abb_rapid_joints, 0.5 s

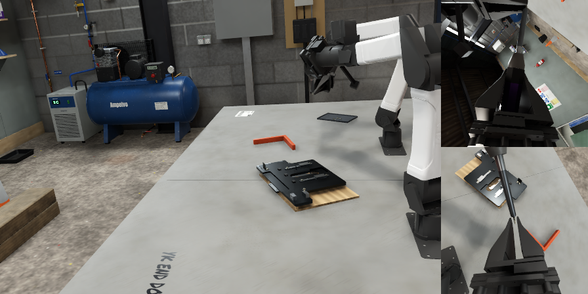R joints -20 -18 115 70 45 84, 322 -234 226, 39 61 -69, 92 -26 29, 11. L joints 60 0 102 -5 103 36, 326 -138 315, 67 -73 -11, 56 60 -57, 30. Camera 276 1222 540, 25 -91 -32, -97 -23 -10
T_ROB_R: MoveAbsJ [-19.9,-17.6,114.6,69.8,45.2,84.4], vmax, fine, tool0;
T_ROB_R: g_MoveTo 10.8;
T_ROB_L: MoveAbsJ [60.1,-0.1,101.6,-4.9,102.6,36.5], vmax, fine, tool0;
T_ROB_L: g_MoveTo 29.7;

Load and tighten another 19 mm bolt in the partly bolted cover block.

T_ROB_R: MoveAbsJ [-19.1,-9.5,100.6,79.8,48.1,71.6], vmax, fine, tool0;
T_ROB_L: MoveAbsJ [58.2,-3.0,101.6,-0.6,101.0,35.1], vmax, fine, tool0;
T_ROB_L: g_MoveTo 19.2;
